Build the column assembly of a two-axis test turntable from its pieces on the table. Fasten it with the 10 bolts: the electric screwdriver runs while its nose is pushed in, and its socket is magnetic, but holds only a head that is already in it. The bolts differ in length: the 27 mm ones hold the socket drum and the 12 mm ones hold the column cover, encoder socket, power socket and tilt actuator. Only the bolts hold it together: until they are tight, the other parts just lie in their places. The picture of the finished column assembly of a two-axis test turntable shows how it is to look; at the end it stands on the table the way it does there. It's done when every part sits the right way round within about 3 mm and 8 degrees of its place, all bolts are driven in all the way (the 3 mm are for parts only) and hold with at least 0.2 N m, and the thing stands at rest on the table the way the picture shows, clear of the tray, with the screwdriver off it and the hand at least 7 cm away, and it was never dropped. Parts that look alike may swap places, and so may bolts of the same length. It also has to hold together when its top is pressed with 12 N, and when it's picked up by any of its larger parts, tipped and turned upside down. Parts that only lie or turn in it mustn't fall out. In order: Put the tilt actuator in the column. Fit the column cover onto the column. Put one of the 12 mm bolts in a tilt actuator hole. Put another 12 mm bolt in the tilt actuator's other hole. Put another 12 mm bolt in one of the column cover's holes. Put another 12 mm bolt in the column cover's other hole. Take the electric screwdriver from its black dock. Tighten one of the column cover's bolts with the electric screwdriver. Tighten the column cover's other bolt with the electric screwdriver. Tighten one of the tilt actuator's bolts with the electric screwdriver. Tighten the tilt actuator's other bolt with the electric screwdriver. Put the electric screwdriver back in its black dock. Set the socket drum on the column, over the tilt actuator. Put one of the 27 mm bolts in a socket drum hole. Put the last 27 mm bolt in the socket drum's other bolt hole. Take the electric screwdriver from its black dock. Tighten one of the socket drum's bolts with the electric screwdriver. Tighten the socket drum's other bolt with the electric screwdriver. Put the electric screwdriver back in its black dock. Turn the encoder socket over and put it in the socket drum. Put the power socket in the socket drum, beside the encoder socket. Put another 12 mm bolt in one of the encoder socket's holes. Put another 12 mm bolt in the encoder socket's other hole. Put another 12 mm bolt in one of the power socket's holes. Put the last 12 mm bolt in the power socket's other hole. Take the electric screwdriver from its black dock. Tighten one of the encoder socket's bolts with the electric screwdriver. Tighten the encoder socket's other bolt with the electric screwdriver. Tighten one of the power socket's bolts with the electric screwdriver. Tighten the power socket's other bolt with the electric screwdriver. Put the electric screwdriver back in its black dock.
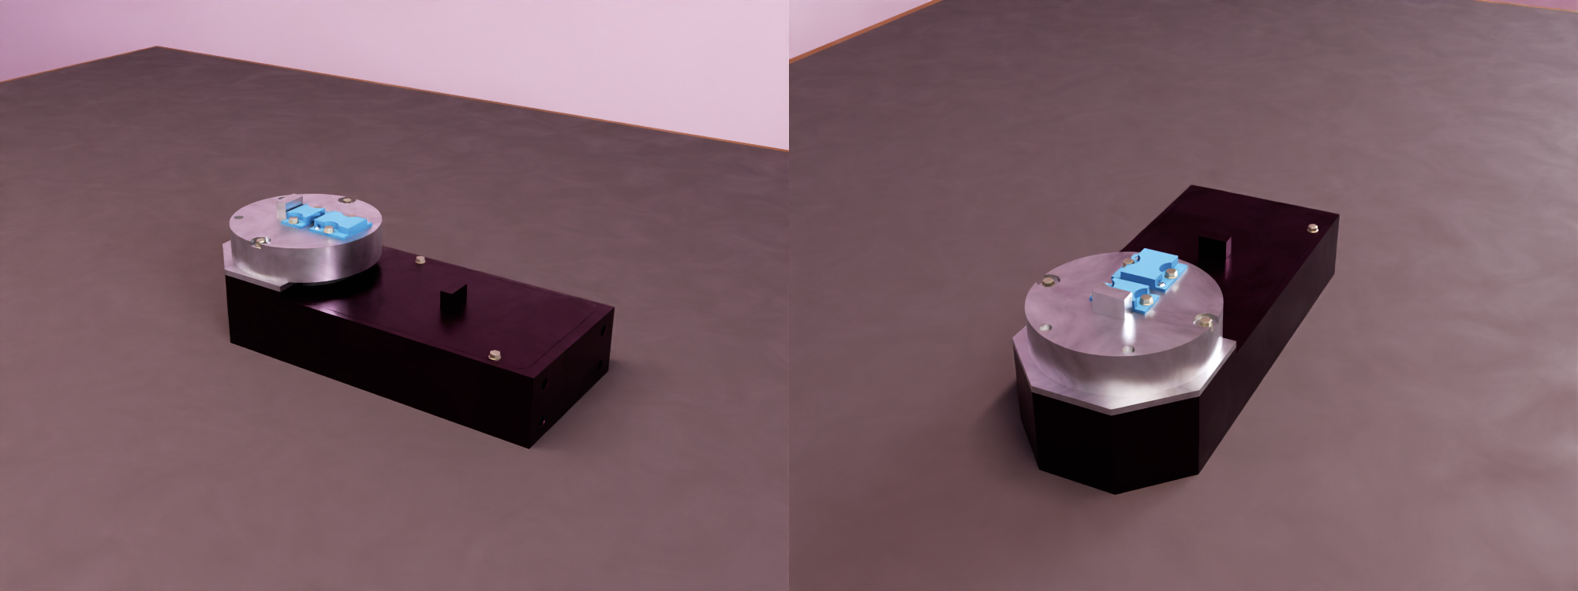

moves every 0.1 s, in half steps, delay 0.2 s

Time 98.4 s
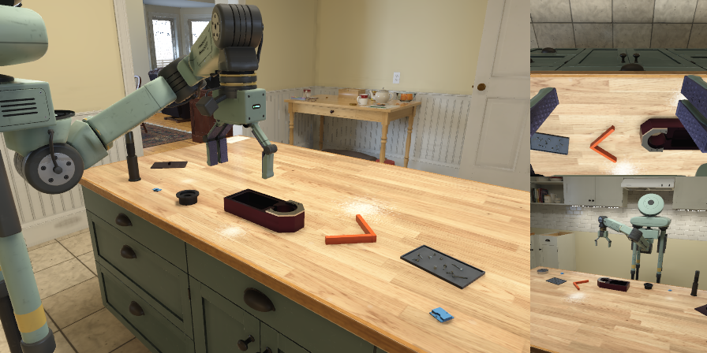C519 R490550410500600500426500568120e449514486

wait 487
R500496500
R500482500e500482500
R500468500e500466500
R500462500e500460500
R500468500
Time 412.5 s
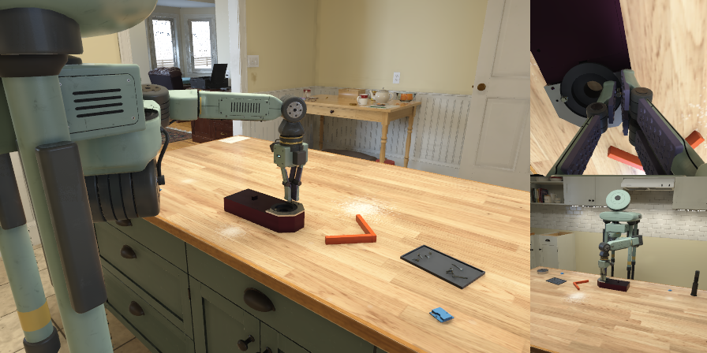C519 R518595493500600500581500558005e432528467

R500506500
R500504500
hold
hold
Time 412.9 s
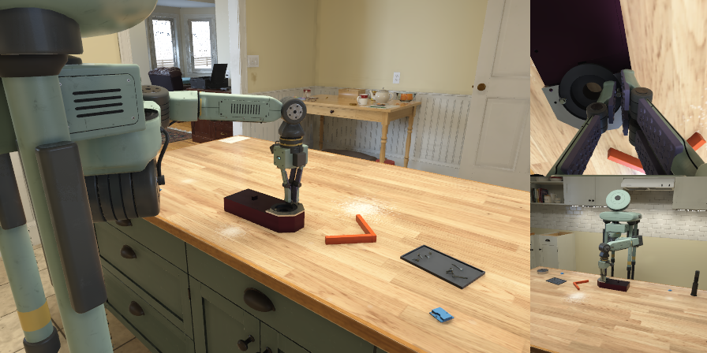C519 R518596493500600500581500558005e432529467

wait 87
R500502500500500500514
R500502500500500500509
hold
hold
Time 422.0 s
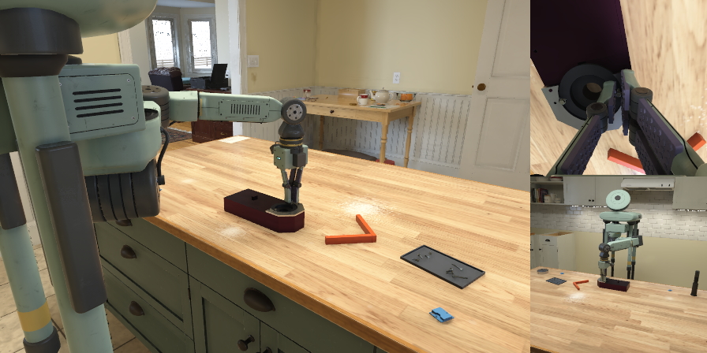C519 R518596493500600500581500558009e432529467

hold
R500496500
R500488500
R500480500
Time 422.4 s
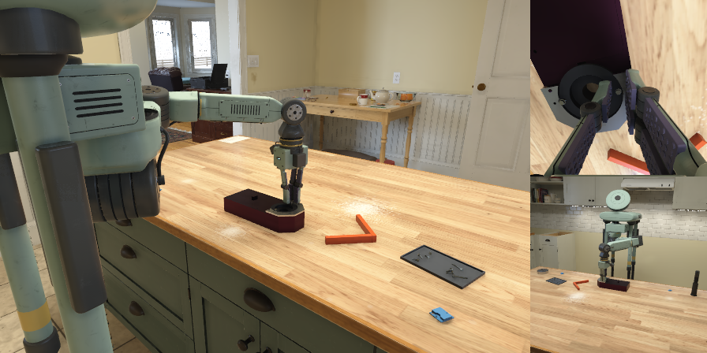C519 R518596493500600500581500558015e432529467

R503476498501500502525
R515474490502502503500
R534474478505506503500
R551474465509510505500
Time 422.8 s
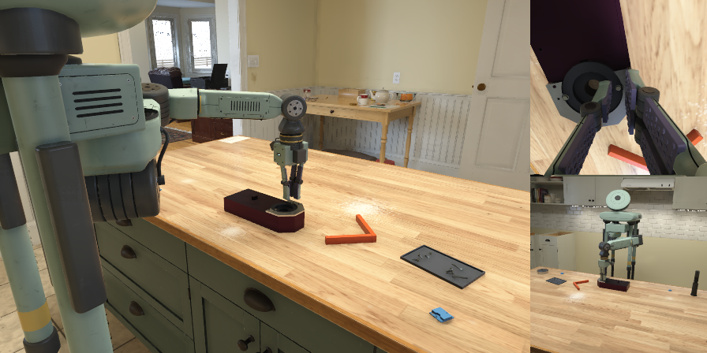C519 R519592493499600501582500558019e433526467

R565468456512512509500
R573468450515514509500
R579472445515516509500
R582480443516516508500
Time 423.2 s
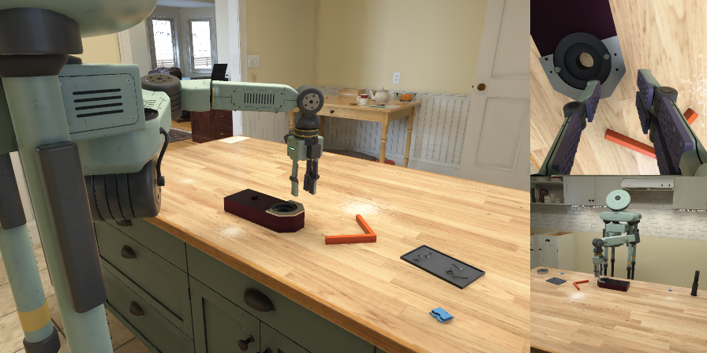C519 R528587487496600506585500553040e442522467

R585484443517516509500
R584488442517516509500
R582490443518516506500
R581496444518516506500
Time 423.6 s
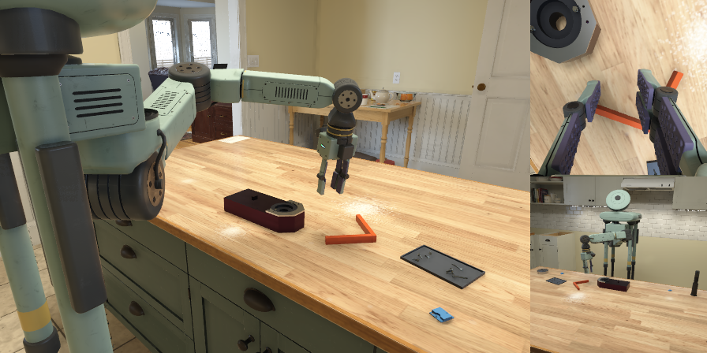C519 R548582473490597521591501541040e466515462

R584502442519518505500
R585514440519516505500
R582524443518516504500
R578534444517516505500
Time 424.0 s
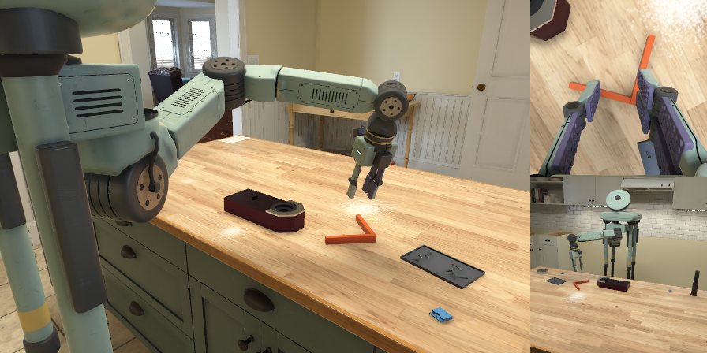C519 R565582461489593535595500530040e486515454

R576544445517516502500
R570550450517514502500
R566554451514514502500
R556550458513512500500
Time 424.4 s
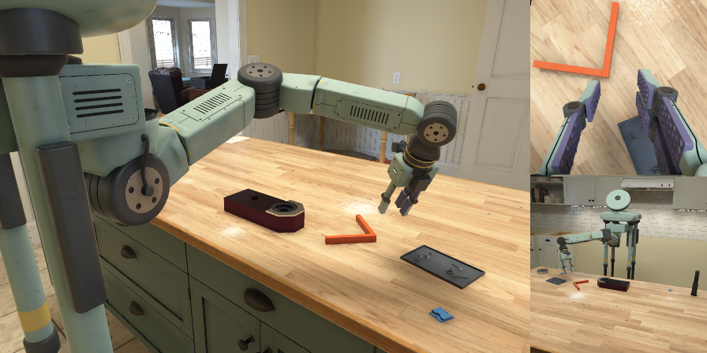C519 R582589449490588547598500520040e504520444

R547544466510510500500
R534532476507508499500
R522520485506506501500
R511512491
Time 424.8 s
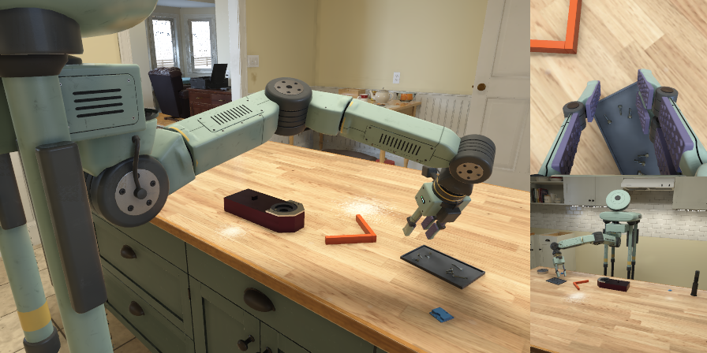C519 R592598442492584554599501513040e513526437

R508508494502502499500
hold
hold
R500500500
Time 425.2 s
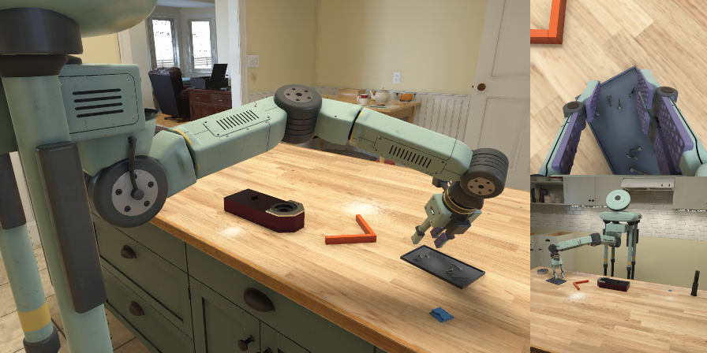C519 R595601439494582557599500510040e516528434

hold
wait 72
R496502501
R487506500
R482510499
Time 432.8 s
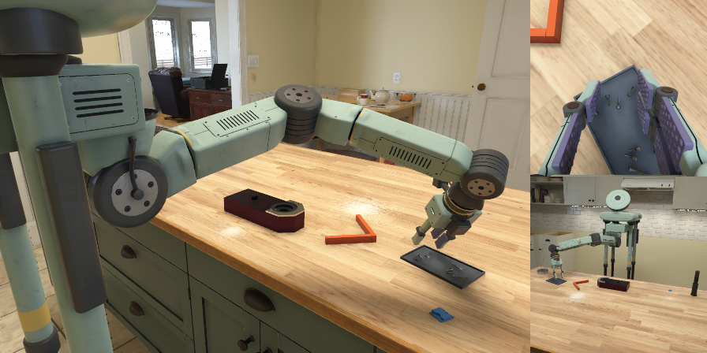C519 R595601439494582557600500510040e516528434

R479510499
R479510499
R480508498
R487508500
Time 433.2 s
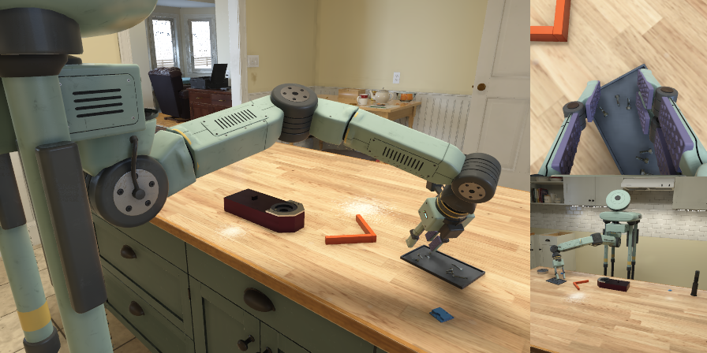C519 R591604439495582557600500510040e514528437

R493510501
R498510501
R500508500
R500504497
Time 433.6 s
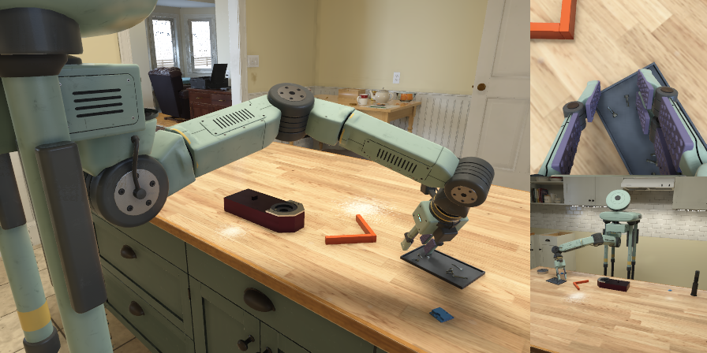C519 R589605439494582557600500510040e513528438

R501500494
R501498492
R501498492
R501500492
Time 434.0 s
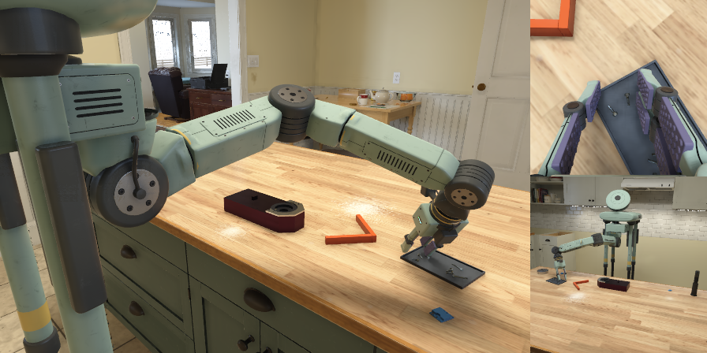C519 R589606438494582557600500510040e513528437

R501500492
hold
R500496500
R500490503
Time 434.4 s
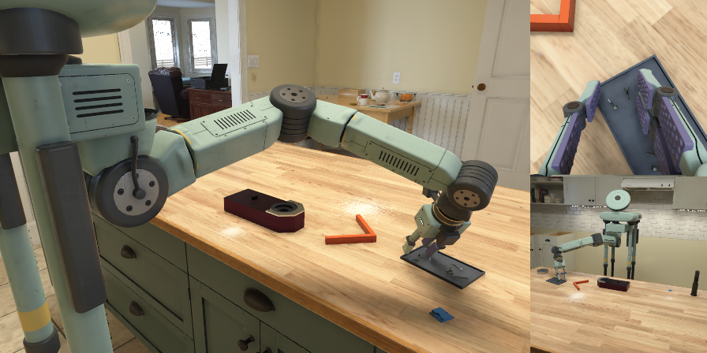C519 R589606436494582557600500510040e514528437

R498484501
R500488500
R500494500
hold
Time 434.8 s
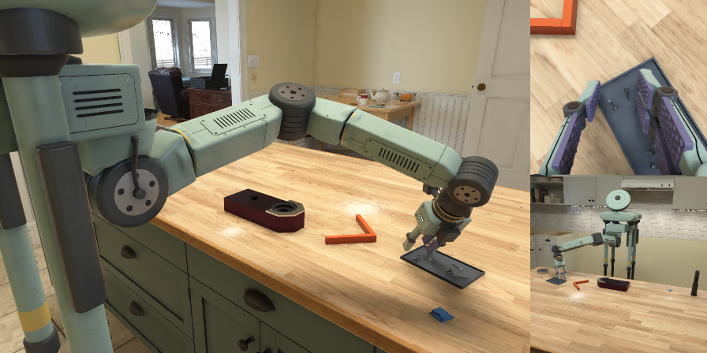C519 R589603437494582557600500510040e513527437

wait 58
R502494499497500500500
R505488496489500499500
R509484495478500497500
R513488494468500498500
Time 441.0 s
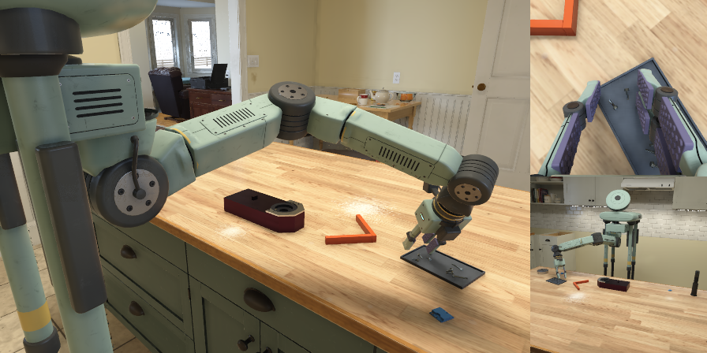C519 R589603437494582556600500510040e513527437

R517494492458500495500
R520498490449502494500
R521500491449502494500
R518502491455500495500
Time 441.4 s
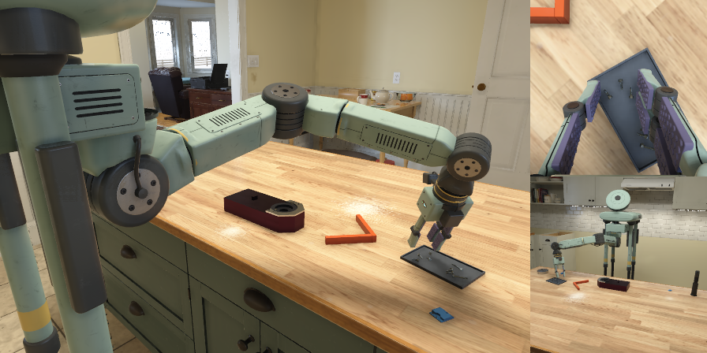C519 R592600435497594533600500510040e509529443

R512504493466500496500
R508504497478500497500
R504506499489500499500
R502508499494500499500
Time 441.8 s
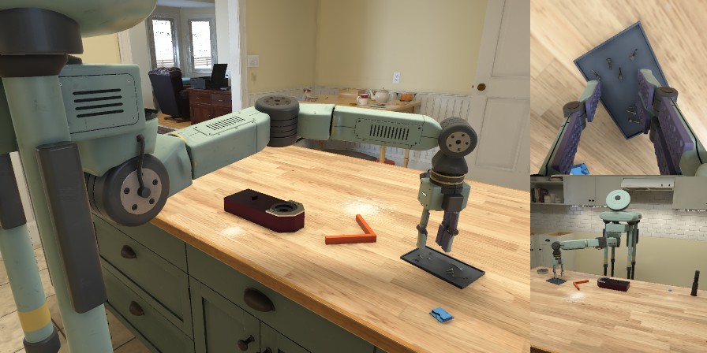C519 R596601433500600504600500509040e507535446

R502506499497500500500
hold
hold
hold
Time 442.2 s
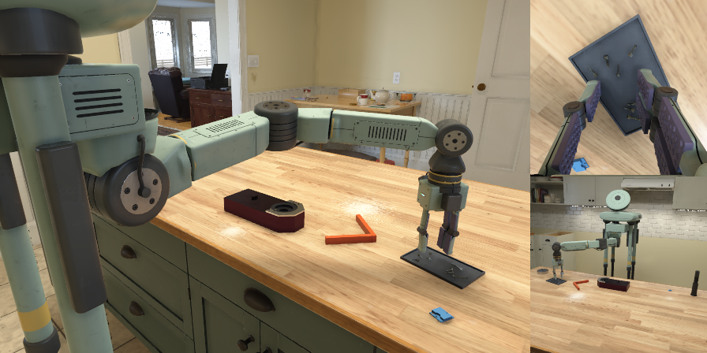C519 R596602433500600500600500509040e507536446

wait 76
R500504500500500500471
R500512500
R500516500
R500518500
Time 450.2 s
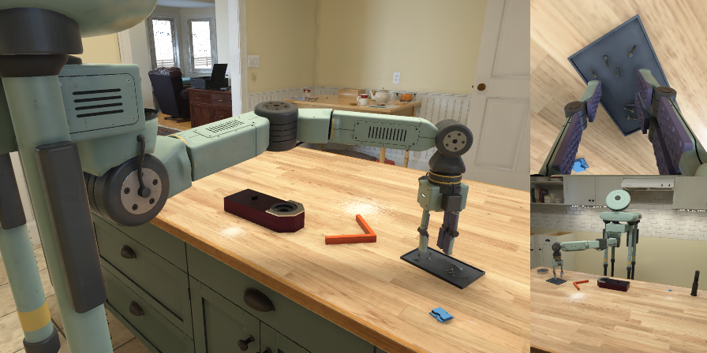C519 R596602433500600500600500509034e507536446

R500518500
R500518500
R500518500
R498518501
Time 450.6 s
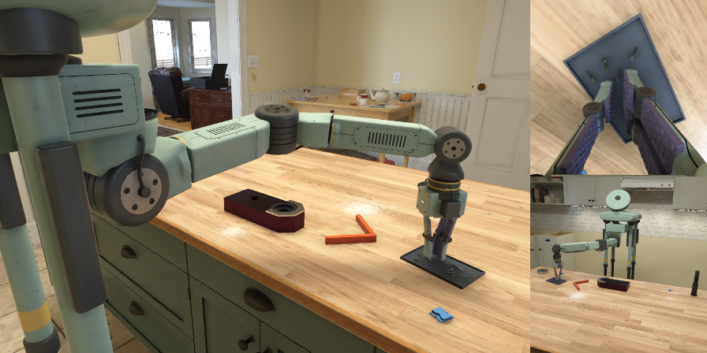C519 R596607433500600500600500509011e507539446

R498514501
R498512501
R500508500
hold
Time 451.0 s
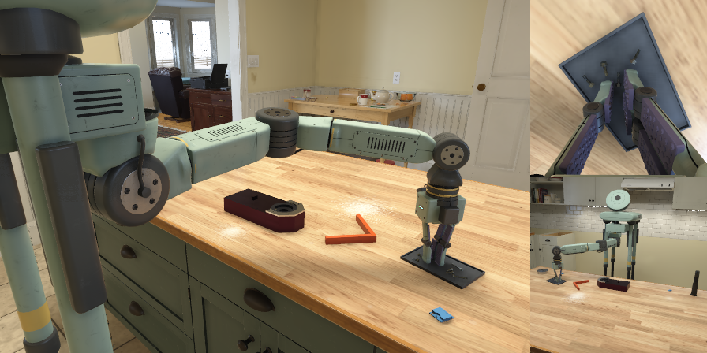C519 R596610433500600500600500509011e507540446

R500504500500500500495
R500504500500500500495
R500504500500500500491
hold
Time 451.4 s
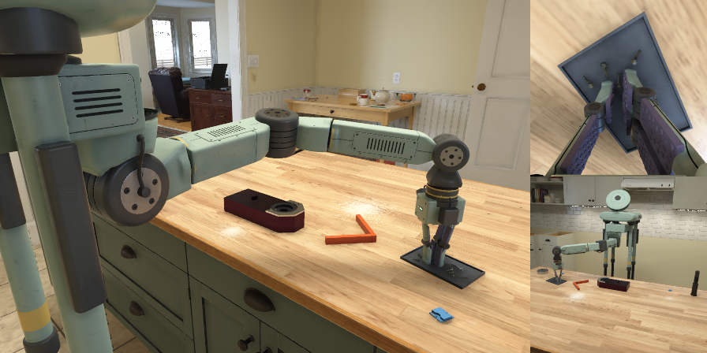C519 R596610433500600500600500509007e507540446

hold
hold
hold
hold
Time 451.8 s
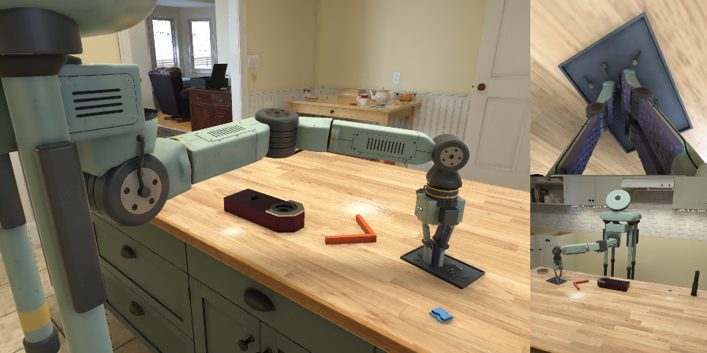C519 R596610433500600500600500509006e507540446

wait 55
R500500500
R498488501
R492472506
R480456513
R467448523
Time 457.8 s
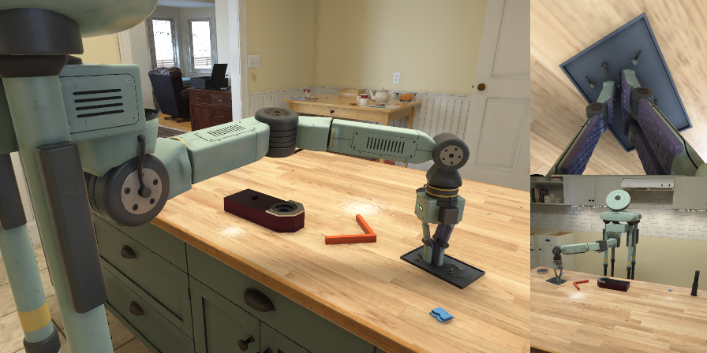C519 R596608433500600500600500509006e506540446

R453438534498502501500
R444430542
R434432549e436468538
R428438554501502502500
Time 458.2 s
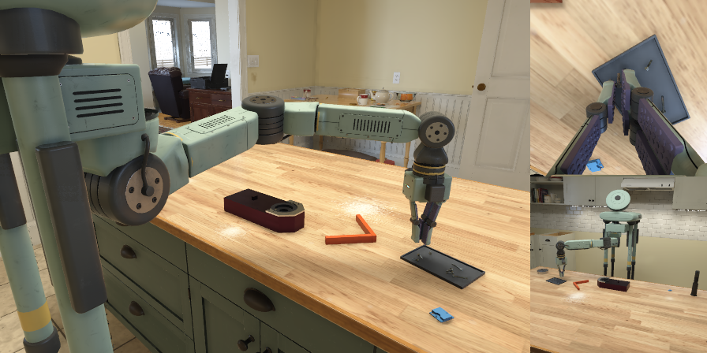C519 R588597439501600500600499508006e500534451

R422452559
R419464562498502501500
R414476562498502501500
R410488563
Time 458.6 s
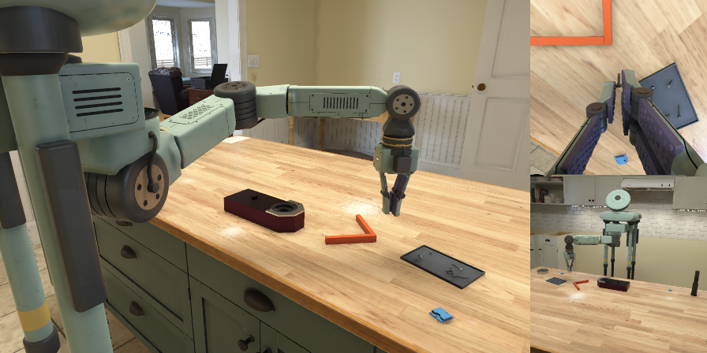C519 R573585450501600501600499507006e484527459

R410498561500502503500
R409504562
R413512561498502501500
R413520561500502500500e413518513
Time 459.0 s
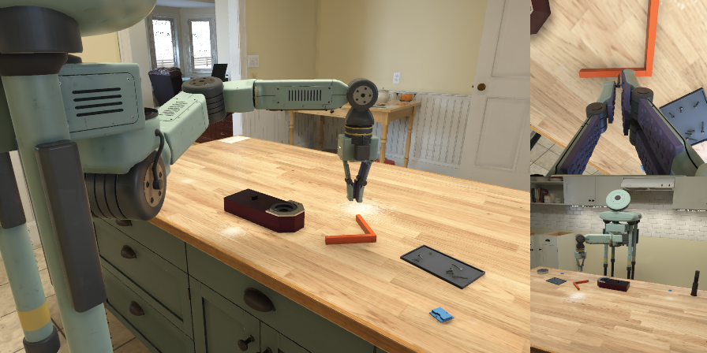C519 R554583463500600500600500506006e465524465

R421526558500504500500
R425530557
R438530547
R450532534
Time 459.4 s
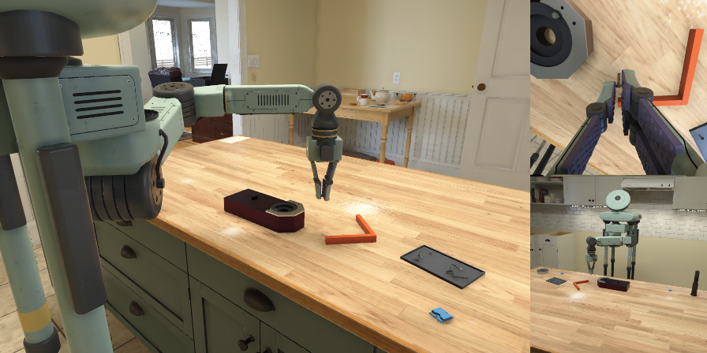C519 R534588478501600500600499504006e444528468

R469528522
R484520512
R495514504
R498510501
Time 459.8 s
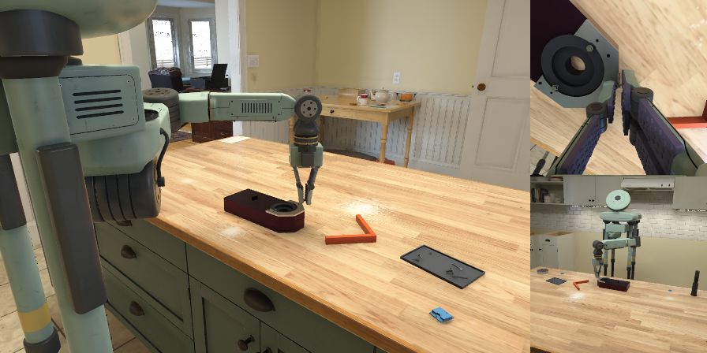C519 R527593483500600500600500504006e438531468

R501506502
hold
hold
hold
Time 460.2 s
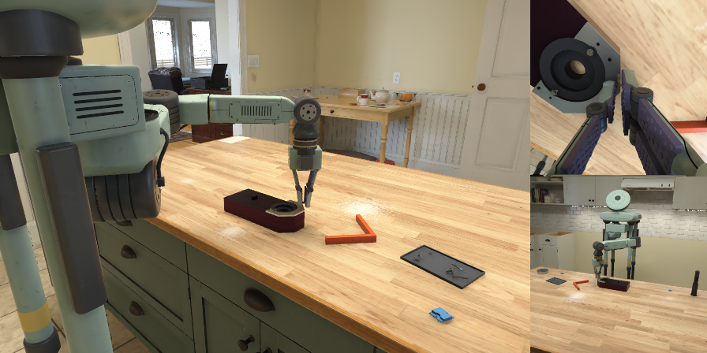C519 R527595483500600500600500504006e437532468

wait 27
R500502500
R497506500
R497510500
R500512500
R500508500
R500504500
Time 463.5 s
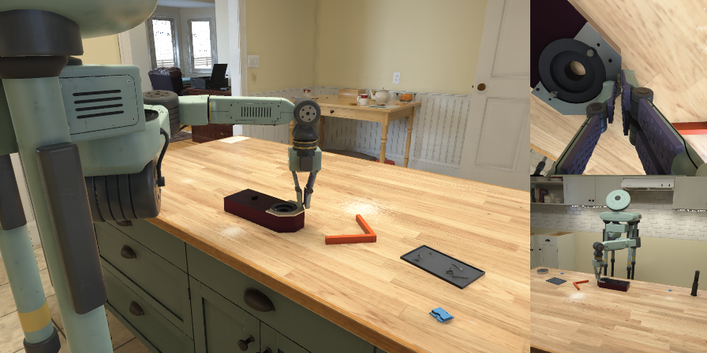C519 R526596483500600500600500504006e437532468

R500500500500500500515
R500500500500500500506
hold
hold
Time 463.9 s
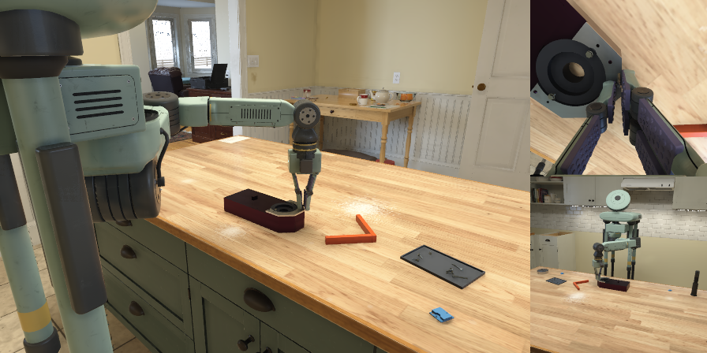C519 R527597483500600500600500504008e437533468

R501498502503500500500
R501496507513498500500
R500496510521498501500
R500496513524498501500
